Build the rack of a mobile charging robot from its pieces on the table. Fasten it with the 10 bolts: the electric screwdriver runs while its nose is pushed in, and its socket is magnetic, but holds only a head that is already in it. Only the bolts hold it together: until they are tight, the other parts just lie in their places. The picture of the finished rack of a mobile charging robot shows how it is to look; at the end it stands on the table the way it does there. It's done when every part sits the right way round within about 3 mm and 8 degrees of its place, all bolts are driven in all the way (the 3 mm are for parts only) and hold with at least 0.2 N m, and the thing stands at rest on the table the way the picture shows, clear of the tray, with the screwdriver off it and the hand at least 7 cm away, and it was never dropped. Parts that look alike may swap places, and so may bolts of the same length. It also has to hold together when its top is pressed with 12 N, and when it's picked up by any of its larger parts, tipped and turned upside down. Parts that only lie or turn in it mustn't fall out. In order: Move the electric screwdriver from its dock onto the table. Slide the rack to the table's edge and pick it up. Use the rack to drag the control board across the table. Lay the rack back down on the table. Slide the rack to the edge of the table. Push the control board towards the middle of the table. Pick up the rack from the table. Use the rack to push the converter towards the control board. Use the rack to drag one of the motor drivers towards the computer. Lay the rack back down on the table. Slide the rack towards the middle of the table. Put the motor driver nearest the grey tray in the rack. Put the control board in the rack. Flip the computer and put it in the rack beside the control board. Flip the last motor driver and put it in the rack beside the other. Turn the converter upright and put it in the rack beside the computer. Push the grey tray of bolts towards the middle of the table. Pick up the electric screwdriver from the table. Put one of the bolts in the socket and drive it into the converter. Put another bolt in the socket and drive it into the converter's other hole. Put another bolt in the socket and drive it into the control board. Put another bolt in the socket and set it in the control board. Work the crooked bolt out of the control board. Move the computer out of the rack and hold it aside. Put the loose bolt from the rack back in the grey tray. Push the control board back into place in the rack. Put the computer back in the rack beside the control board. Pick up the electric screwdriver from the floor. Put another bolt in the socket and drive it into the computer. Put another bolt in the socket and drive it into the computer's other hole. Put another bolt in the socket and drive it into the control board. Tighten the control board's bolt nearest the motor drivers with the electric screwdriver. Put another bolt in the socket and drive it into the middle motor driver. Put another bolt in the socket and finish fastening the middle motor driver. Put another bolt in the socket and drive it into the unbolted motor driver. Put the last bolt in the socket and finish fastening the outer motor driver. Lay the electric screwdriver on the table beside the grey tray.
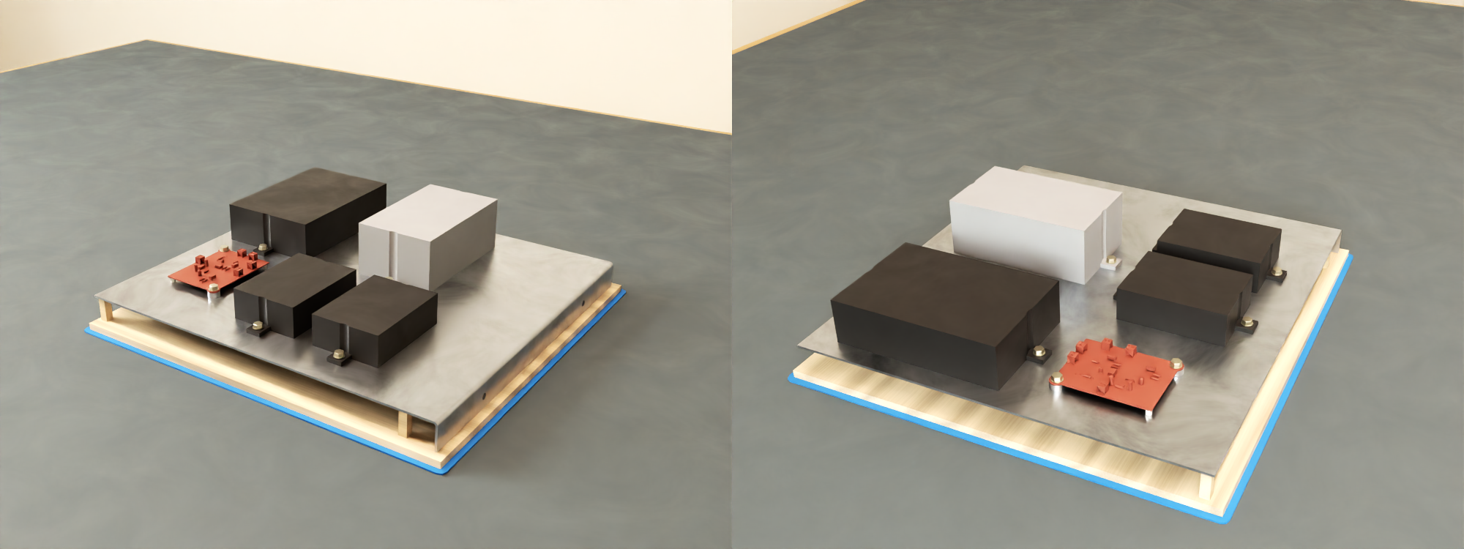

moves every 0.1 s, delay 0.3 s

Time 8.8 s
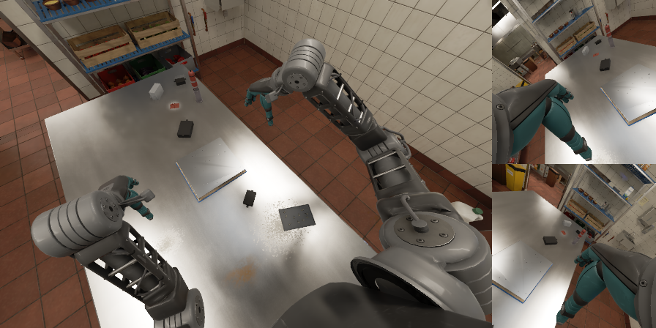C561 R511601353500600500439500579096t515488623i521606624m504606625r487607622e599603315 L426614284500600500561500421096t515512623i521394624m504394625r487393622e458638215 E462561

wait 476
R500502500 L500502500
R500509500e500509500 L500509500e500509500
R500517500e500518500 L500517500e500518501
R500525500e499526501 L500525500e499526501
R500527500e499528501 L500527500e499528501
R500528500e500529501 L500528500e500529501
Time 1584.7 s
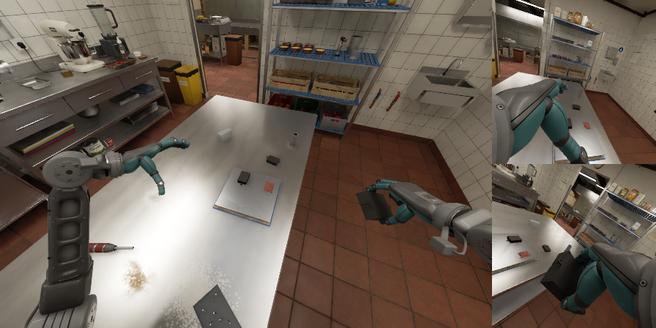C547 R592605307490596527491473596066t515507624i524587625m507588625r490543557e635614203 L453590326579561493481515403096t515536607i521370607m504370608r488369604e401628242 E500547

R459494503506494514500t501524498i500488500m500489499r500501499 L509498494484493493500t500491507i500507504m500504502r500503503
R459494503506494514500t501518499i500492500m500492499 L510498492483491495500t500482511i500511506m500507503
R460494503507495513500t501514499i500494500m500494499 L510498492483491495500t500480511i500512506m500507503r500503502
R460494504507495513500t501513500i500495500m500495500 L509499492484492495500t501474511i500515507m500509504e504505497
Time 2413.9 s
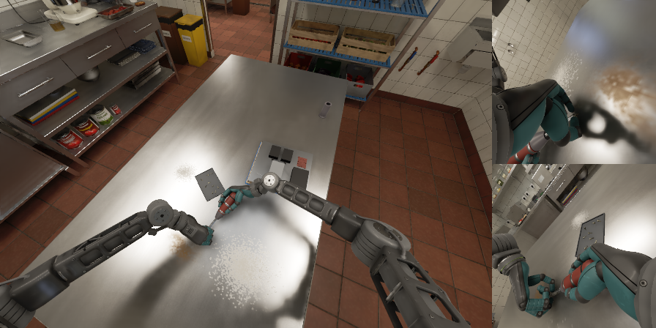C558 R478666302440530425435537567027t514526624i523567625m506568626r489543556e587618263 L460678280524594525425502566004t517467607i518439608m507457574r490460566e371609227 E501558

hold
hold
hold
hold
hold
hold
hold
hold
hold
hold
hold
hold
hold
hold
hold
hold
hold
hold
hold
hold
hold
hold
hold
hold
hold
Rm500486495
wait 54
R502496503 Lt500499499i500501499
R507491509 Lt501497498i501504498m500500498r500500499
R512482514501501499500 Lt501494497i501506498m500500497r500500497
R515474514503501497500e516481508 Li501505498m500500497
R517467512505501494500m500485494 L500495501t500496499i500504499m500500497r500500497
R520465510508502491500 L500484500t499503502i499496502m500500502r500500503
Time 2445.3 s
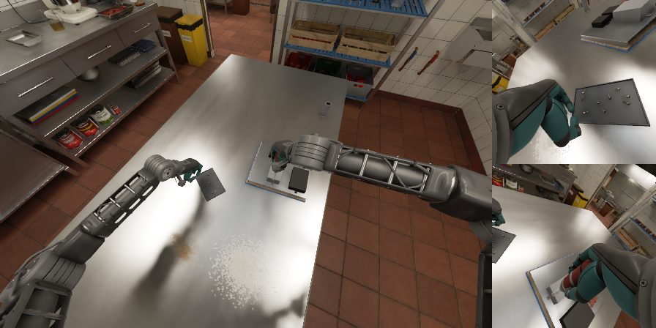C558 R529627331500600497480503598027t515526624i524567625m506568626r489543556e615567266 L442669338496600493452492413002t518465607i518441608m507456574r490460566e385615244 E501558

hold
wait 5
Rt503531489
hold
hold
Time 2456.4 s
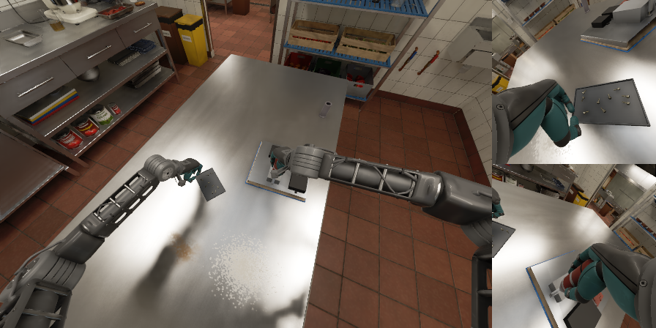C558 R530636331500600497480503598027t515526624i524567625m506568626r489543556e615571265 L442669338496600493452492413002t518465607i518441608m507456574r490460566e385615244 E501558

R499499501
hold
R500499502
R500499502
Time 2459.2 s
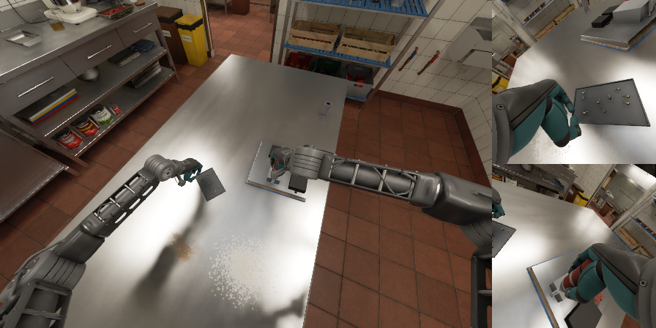C558 R530636330500600498480502598027t515526624i524567625m506568626r489543556e615571266 L442669338496600493452492413002t518465607i518441608m507456574r490460566e385615244 E501558

R501498501
hold
R501500500
R500500500
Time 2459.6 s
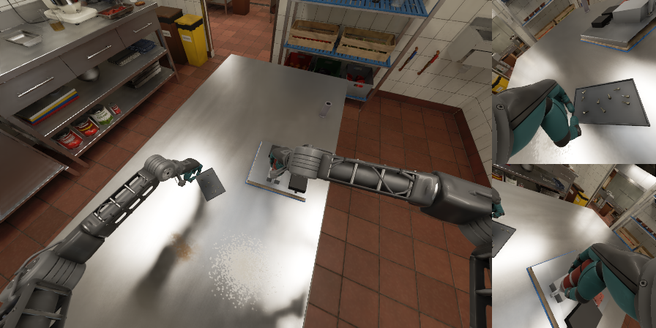C558 R530637331500600497480503598027t515526624i524567625m506568626r489543556e615571266 L442669338496600493452492413002t518465607i518441608m507456574r490460566e385615244 E501558

hold
hold
R500499500
hold
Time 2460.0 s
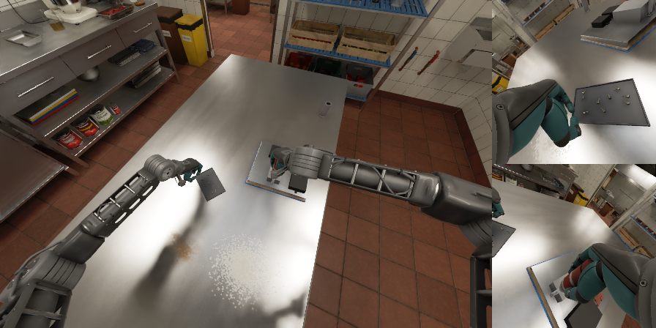C558 R530637331500600497480503598027t515526624i524567625m506568626r489543556e615571266 L442669338496600493452492413002t518465607i518441608m507456574r490460566e385615244 E501558

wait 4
R500501500
hold
R500501501
hold
hold
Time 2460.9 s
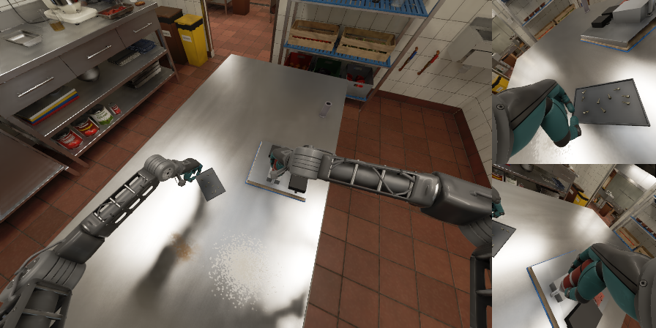C558 R530637330500600497480503598027t515526624i524567625m506568626r489543556e615571266 L442669338496600493452492413002t518465607i518441608m507456574r490460566e385615244 E501558

R500499500
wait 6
R500501500
R500503500
R500505500
hold
hold
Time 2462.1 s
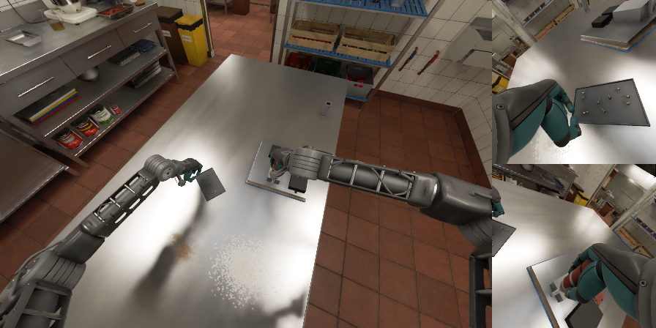C558 R530638331500600498480502598027t515526624i524567625m506568626r489543556e615572266 L442669338496600493452492413002t518465607i518441608m507456574r490460566e385615244 E501558

R501504499
R501505499
hold
hold
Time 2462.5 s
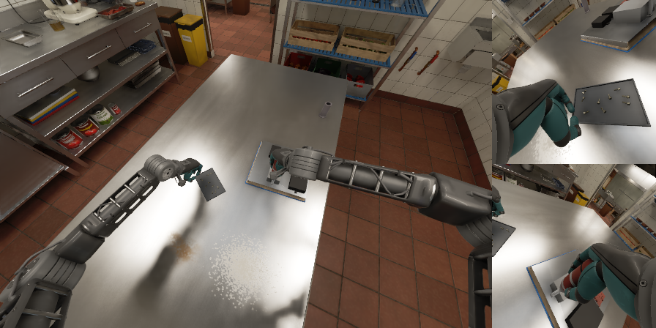C558 R530638331500600498480502598027t515526624i524567625m506568625r489543556e615572266 L442669338496600493452492413002t518465607i518441608m507456574r490460566e385615244 E501558

R500505499
hold
hold
R500505499
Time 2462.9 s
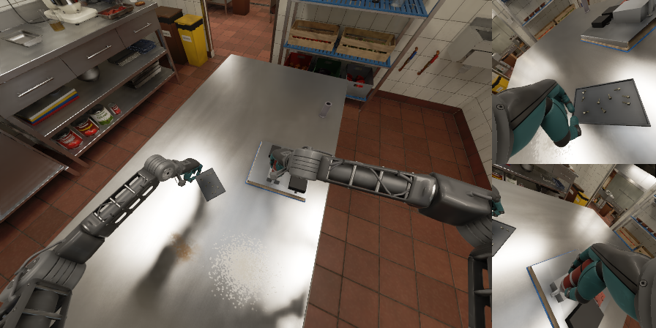C558 R530639331500600498480502598027t515526624i524567625m506568625r489543556e615572266 L442669338496600493452492413002t518465607i518441608m507456574r490460566e385615244 E501558

hold
hold
R501505499
hold
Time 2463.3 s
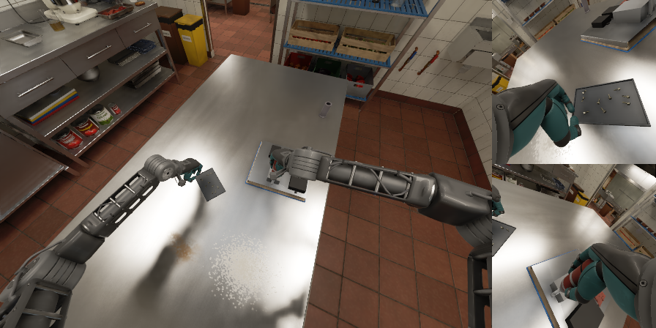C558 R530639331500600498480502598027t515526624i524567625m506568625r489543556e615572266 L442669338496600493452492413002t518465607i518441608m507456574r490460566e385615244 E501558

hold
R500505499
hold
R501505499t504531488
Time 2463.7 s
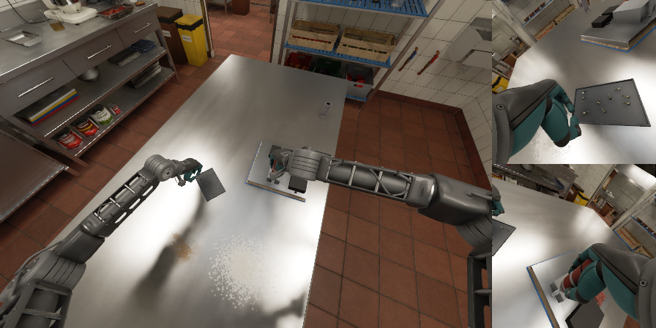C558 R530639331500600498480502598027t515526624i524567625m506568625r489543556e615572266 L442669338496600493452492413002t518465607i518441608m507456574r490460566e385615244 E501558

R501505499
hold
R500506499
hold
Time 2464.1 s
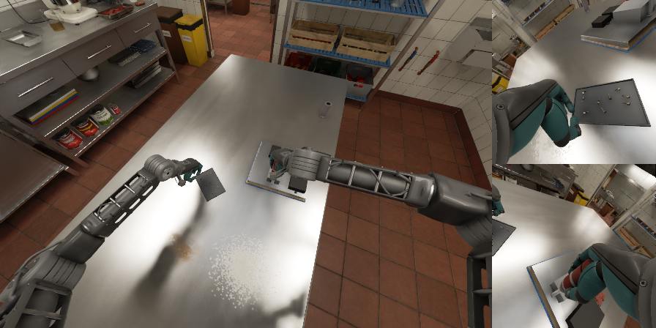C558 R530639331500600498480502598027t515526624i524567625m506568625r489543556e615573266 L442669338496600493452492413002t518465607i518441608m507456574r490460566e385615244 E501558

hold
hold
hold
hold
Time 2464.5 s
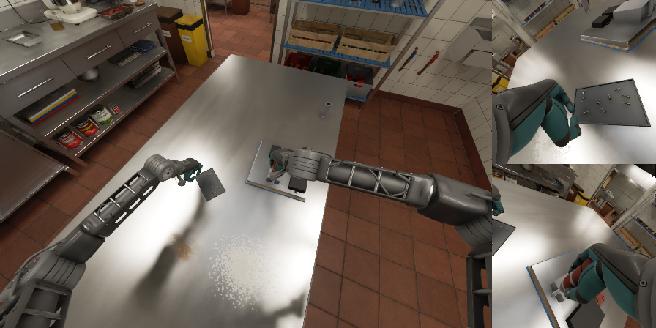C558 R530640331500600498480502598027t515526624i524567625m506568625r489543556e615573266 L442669338496600493452492413002t518465607i518441608m507456574r490460566e385615244 E501558

hold
R501506499
hold
hold
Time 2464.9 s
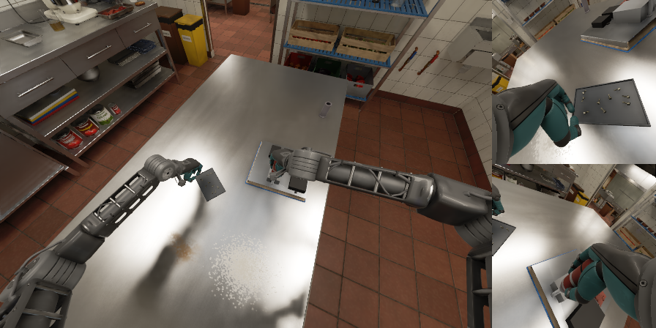C558 R530640331500600498480502598027t515526624i524567625m506568625r489543556e615573266 L442669338496600493452492413002t518465607i518441608m507456574r490460566e385615244 E501558

Rt511532489i497488497
hold
Ri497487496
Ri498486495
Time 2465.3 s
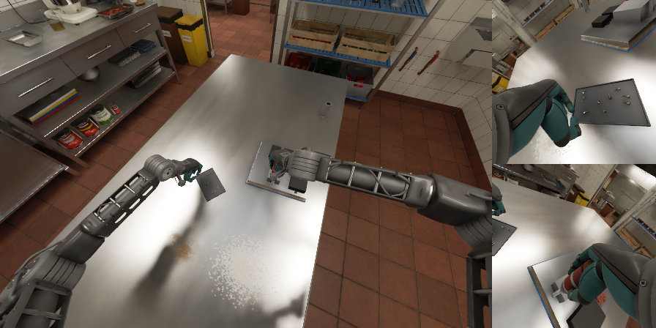C558 R530640331500600498479502598027t511525624i525565625m507568625r489543556e615573266 L442669338496600493452492413002t518465607i518441608m507456574r490460566e385615244 E501558

hold
Re491605474
hold
Rm499487495
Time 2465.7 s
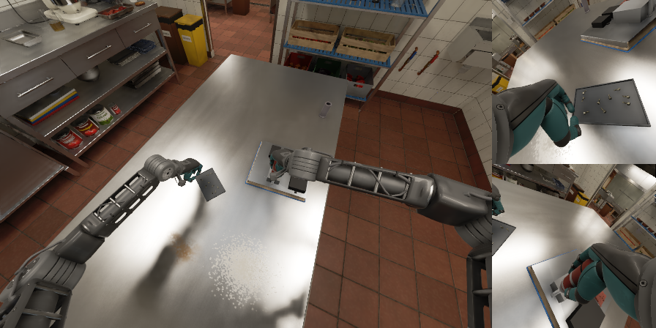C558 R530640331500600498480502598027t516525624i524567625m506568625r489543556e615573266 L442669338496600493452492413002t518465607i518441608m507456574r490460566e385615244 E501558

R511506500
R507502500
R502496500t512532489m499484494
R502494500t514532489i497488497
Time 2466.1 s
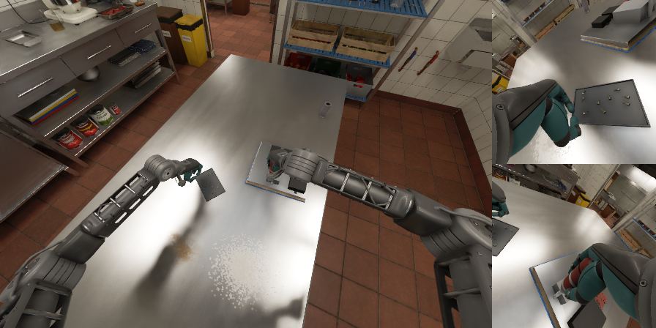C558 R528640331501600498479502598027t515525624i524566625m506568625r489543556e612595261 L442669338496600493452492413002t518465607i518441608m507456574r490460566e385615244 E501558

R500492499t507532488i497486496m500486494
R499489500i497484495
R500485501t501530488i497482494
R500483501m500487495
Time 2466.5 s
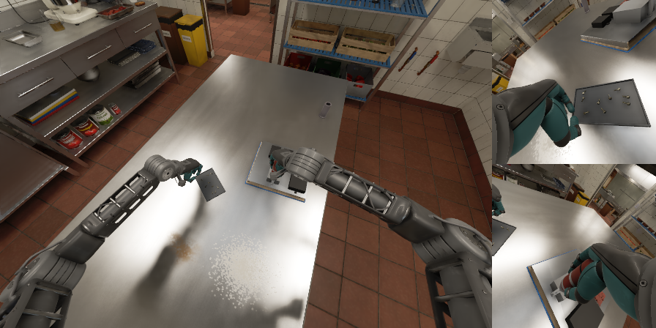C558 R530639330500600497480503598027t517526624i525568625m505567625r489543556e613599259 L442669338496600493452492413002t518465607i518441608m507456574r490460566e385615244 E501558

R500479500i497483495
R499477500t501531488
R500479500i498483495
R500488500t500531489
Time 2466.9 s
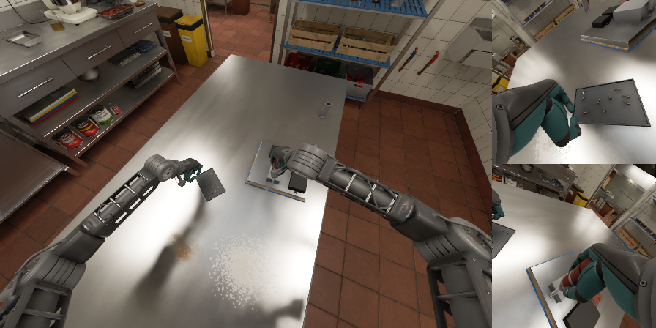C558 R530634330500600498480502598027t518526624i524568625m505567625r489543556e613597260 L442669338496600493452492413002t518465607i518441608m507456574r490460566e385615244 E501558

R500496500
hold
Rt501531488
Ri497484495
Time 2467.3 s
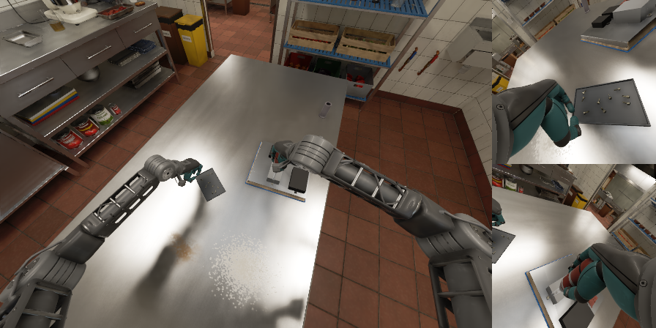C558 R530627330500600498480502598027t518526624i524568625m505567625r489543556e613595262 L442669338496600493452492413002t518465607i518441608m507456574r490460566e385615244 E501558

hold
hold
hold
hold
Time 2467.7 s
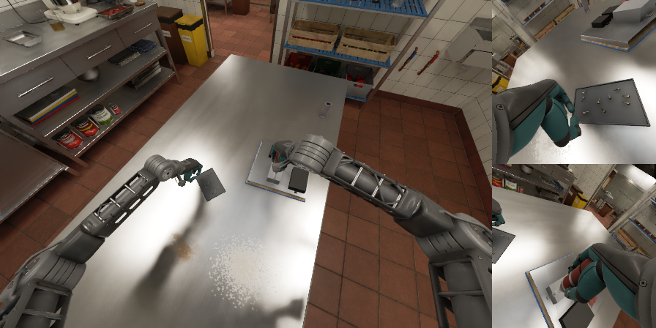C558 R530627330500600497480503598027t515526624i524567625m505568625r489543556e612595262 L442669338496600493452492413002t518465607i518441608m507456574r490460566e385615244 E501558

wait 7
Rt502531488
hold
Rm501486494
hold
hold
hold
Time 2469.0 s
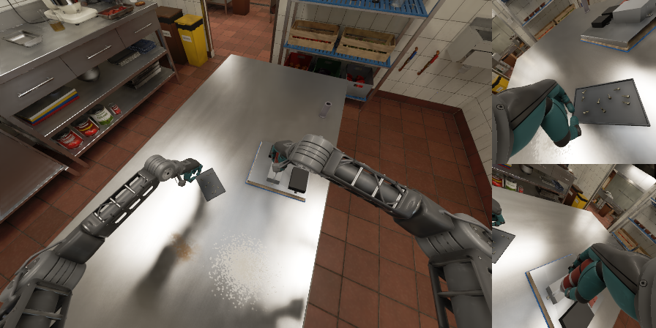C558 R530627330500600497480503598027t515526624i524567625m505568625r489543556e612595262 L442669338496600493452492413002t518465607i518441608m507456574r490460566e385615244 E501558

hold
hold
hold
hold
